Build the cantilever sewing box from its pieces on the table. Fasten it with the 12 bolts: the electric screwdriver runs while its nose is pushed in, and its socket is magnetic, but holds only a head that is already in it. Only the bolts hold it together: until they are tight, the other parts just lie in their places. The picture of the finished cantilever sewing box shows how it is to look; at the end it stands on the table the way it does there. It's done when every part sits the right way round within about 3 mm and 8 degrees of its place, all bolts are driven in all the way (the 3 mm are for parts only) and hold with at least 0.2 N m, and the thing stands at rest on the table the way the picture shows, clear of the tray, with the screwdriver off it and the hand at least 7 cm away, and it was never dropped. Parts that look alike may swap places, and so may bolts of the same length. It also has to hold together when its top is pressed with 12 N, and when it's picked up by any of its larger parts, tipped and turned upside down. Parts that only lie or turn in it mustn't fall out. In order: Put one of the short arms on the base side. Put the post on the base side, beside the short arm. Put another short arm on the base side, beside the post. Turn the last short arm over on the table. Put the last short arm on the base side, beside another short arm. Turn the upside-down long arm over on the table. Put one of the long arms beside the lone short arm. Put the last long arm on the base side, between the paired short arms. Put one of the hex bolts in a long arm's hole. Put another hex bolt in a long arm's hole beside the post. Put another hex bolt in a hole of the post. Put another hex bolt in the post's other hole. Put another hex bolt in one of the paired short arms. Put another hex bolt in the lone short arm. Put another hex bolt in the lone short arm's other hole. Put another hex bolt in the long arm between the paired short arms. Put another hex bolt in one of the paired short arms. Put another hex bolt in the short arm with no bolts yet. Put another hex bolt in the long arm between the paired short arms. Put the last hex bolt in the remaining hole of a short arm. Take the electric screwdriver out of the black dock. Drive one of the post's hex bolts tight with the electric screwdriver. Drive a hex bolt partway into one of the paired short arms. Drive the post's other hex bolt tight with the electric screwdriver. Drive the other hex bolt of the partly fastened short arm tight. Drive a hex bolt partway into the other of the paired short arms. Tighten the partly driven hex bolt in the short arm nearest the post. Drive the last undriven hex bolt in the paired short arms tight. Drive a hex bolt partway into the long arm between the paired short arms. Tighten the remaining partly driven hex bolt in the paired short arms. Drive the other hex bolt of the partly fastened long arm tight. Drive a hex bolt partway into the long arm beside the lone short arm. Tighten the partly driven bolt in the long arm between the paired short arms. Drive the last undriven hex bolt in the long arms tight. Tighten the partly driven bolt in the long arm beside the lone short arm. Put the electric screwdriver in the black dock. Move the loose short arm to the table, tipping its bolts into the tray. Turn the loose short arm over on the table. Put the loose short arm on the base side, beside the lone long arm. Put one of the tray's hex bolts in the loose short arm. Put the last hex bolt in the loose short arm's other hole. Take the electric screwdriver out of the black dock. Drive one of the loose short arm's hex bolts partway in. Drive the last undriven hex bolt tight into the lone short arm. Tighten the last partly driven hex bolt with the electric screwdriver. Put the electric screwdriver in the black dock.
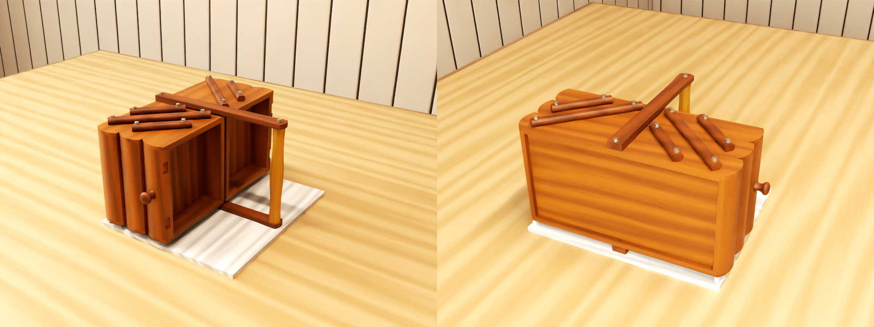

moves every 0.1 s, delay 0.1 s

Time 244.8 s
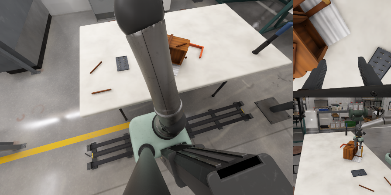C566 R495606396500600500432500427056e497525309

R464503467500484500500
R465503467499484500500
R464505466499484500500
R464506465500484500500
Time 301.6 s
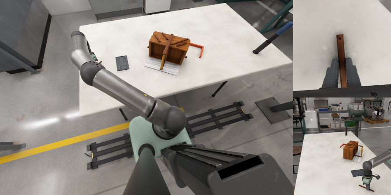C566 R396654383494599487412500548012e447581315

hold
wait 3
R500501500500500500496
R500501500500500500509
hold
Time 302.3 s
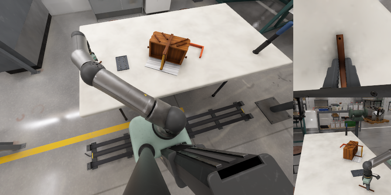C566 R396654383494599487412500548011e447581314

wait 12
R500500499
R500494499
R500486499
R503478501500502500500
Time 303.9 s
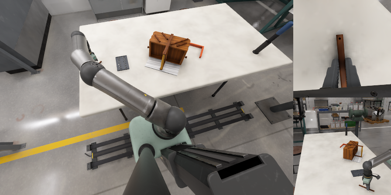C566 R396651383494599487412500548011e447580314

R508474502500504500500
R517472505500508500500
R526471509500513500500
R534472513500517500500e507478494
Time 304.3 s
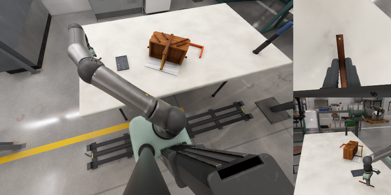C566 R403639385492599488419500558011e450571312

R538474514500520499500
R539478514500521499500
R542480514500521500500
R543481514500521500500e510483499
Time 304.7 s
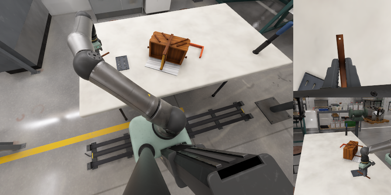C566 R418630391489599491438500578011e454561310

R543482514500521500500
R543484515500522499500
R544483515500522499500e509489503
R544485514500522500500
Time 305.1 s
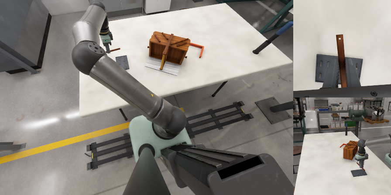C566 R437622397487599495467500594011e459555311

R545487513500522500500
R545488514500522500500e508494507
R545488515500522500500
R545489516500522500500
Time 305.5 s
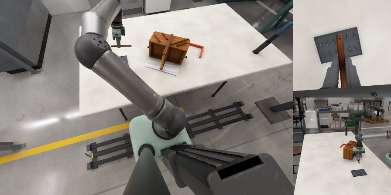C566 R457616404486599500500500600011e463552314

R545490517500523499500
R545490517500523499500e509501515
R546490516500522500500
R546490516500522500500
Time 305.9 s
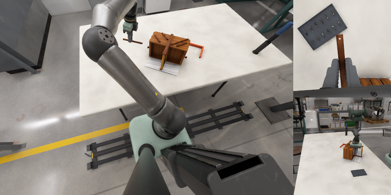C566 R477612411487599504534500594011e468551320

R546489517500523500500e513503519
R545491517500523500500
R546493516500523500500
R545495514500522500500e514505519
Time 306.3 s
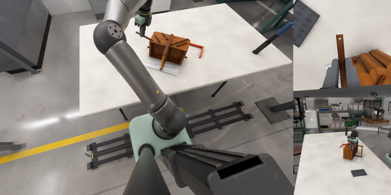C566 R500607419489599509568501573011e474552329

R543496513500521499500
R539498512500518499500
R536499511501516500500
R529503509501514500500e511507514
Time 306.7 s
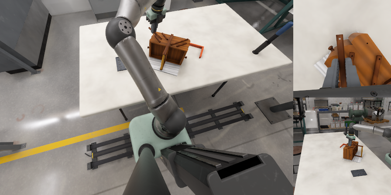C566 R516606424492599511584501554011e481555337

R523506507500511500500
R514509504500506500500
R507510501
R501507500500501500500
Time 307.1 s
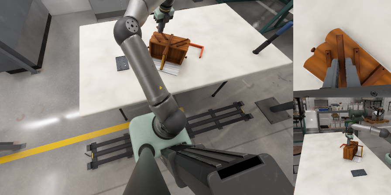C566 R524609427494599513591501542011e483557340

hold
hold
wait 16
R500501500
R499503500
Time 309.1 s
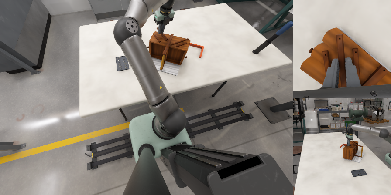C566 R524610427494599512591501541011e483557340

R499504500
R499505499
R500505499
R499505500
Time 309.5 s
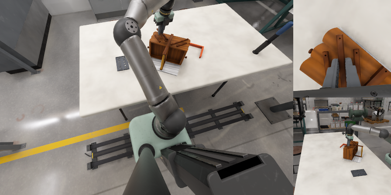C566 R524612426494599512591501541011e483558340

R499505500
R500504500
R500503500
R500503500
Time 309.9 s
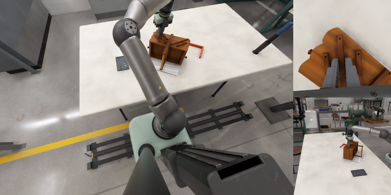C566 R524614426494599512591501541011e482558340

R500502500500499500500
R501502500
R501502500
hold
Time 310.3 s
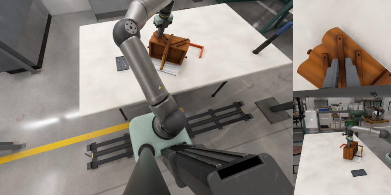C566 R524615426493599512591501542011e482559341

R500501500
hold
hold
hold
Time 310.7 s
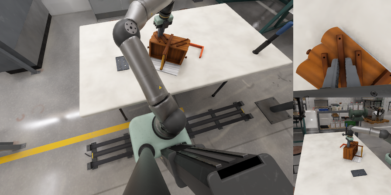C566 R524615426494599512591501542011e482559341

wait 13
R500502500e498505500
hold
hold
hold
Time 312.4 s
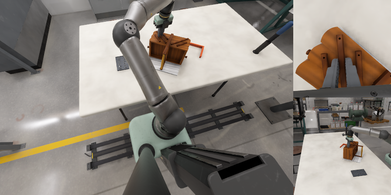C566 R524615426494599512591501542011e482559341

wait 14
R500501500500500500514
R500501500500500500507
R500501500500500500497
R500501500500500500497
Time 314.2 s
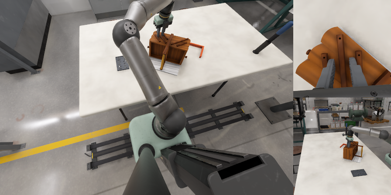C566 R524615426494599513591501542018e482559341

hold
hold
hold
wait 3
R500501501500500500504
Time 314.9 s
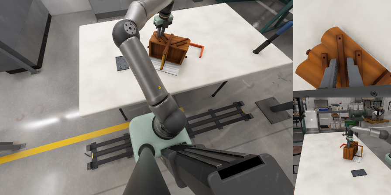C566 R524615426494599513591500542017e481559341

hold
R500501500500500500497
hold
hold
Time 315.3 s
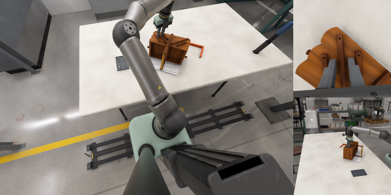C566 R524615426494599513591500542018e481559341

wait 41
R500500500
R500494500
R500487500
R496482498500496500500
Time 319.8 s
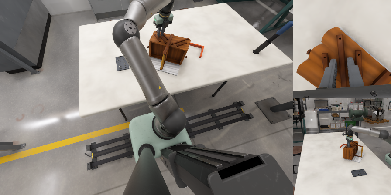C566 R524612426494599513591500542018e482558340

R491481495500490500500
R484485492499482499500
R479490489499476499500e495491489
R475494487499472499500
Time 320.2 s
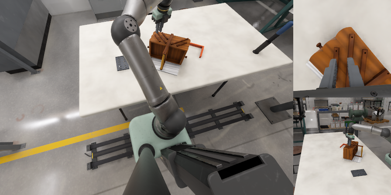C566 R517606423492599510577500563018e481554336

R474496485499470499540
R473499485499470499540
R474501485499470499540e492493486
R475501485499469499540
